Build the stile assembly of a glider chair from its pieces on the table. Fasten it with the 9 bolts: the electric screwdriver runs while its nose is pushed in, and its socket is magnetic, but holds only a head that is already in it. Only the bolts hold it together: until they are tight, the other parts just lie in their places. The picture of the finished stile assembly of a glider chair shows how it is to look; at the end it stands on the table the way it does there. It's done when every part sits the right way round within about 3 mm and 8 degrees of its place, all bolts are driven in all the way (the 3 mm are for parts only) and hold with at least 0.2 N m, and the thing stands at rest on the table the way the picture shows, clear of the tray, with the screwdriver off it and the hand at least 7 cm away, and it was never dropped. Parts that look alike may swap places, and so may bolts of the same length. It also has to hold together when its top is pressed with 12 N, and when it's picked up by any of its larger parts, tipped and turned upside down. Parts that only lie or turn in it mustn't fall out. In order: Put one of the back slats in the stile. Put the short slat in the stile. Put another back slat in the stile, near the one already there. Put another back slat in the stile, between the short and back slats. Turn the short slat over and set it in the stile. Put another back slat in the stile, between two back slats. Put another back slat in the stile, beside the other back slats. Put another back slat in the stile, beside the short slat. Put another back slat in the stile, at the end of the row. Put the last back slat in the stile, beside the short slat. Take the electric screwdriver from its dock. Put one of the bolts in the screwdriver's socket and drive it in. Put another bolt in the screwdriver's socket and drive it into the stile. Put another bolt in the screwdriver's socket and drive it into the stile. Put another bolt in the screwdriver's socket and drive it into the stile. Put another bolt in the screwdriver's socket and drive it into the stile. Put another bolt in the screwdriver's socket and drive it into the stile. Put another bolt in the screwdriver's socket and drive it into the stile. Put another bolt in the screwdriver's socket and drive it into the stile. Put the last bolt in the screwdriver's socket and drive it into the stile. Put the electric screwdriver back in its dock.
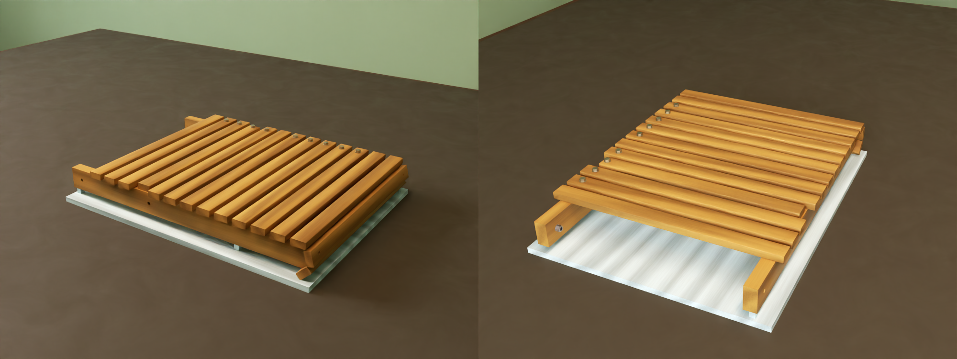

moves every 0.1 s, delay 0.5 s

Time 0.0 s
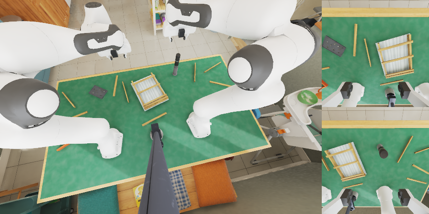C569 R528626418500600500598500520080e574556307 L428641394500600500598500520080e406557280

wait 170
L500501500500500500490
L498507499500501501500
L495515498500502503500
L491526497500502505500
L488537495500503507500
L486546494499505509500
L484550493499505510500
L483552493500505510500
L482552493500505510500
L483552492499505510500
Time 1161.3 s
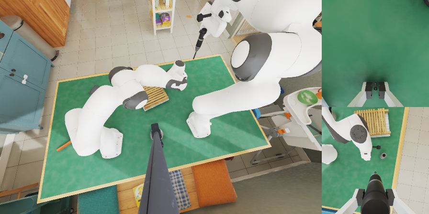C569 R565619420463592485463500593036e579557308 L533721389500600499591500541010e462609316

hold
hold
hold
hold
hold
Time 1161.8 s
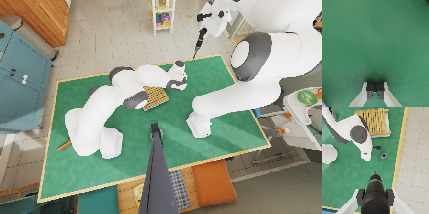C569 R565619420463592485463500593036e579557308 L533721389500600499591500541008e462609316

hold
hold
L500500500500500500497
hold
hold
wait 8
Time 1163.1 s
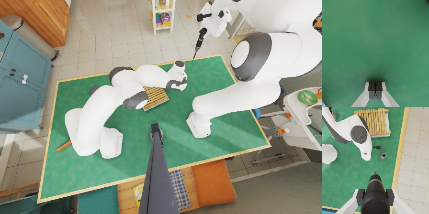C569 R565619420463592485463500593036e579557308 L533721389500600499591500541002e462609316

hold
hold
hold
hold
hold
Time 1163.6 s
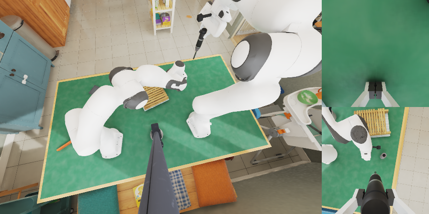C569 R565619420463592485463500593036e579557308 L533721389500600499591500541002e462609316

hold
hold
hold
hold
hold
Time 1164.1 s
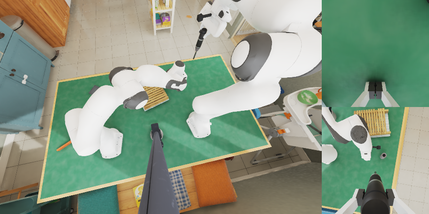C569 R565619420463592485463500593036e579557308 L533721389500600499591500541002e462609316

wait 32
L500498500
L500492500
L500485500
L500479500500499499500
L499476501499499498500
L497473503497499497500
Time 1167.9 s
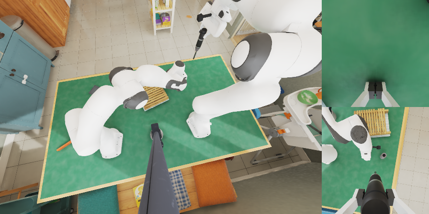C569 R565619420463592485463500593036e579557308 L533721389500600499591501541002e462609316

L495470504494498494500
L493464505492496491500
L489461507490495488500
L489460508488494487500
L488463508487494487500
